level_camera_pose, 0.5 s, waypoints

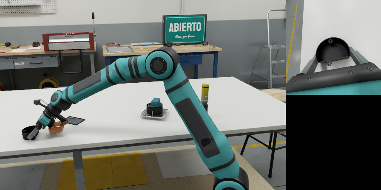R -560 583 1197, -70 71 -8, -11 0 99, 93. Camera 607, -1 32 95, 100 2 0
R360646549430571492489500599093

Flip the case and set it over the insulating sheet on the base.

R360639549430571492489500599083
